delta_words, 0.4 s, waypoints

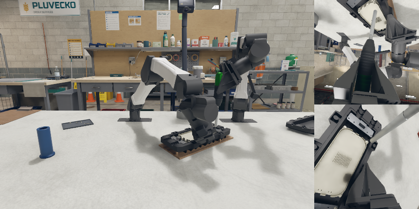R 207 259 623, 56 80 22, 82 -51 -25, 2. L 251 102 686, -84 52 11, -18 -8 -98, 35. Camera 312, 0 22 98, 100 0 0

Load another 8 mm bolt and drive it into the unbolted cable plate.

R right 0 tipaway 0 open 1 L right 0 tipaway 0 close 10
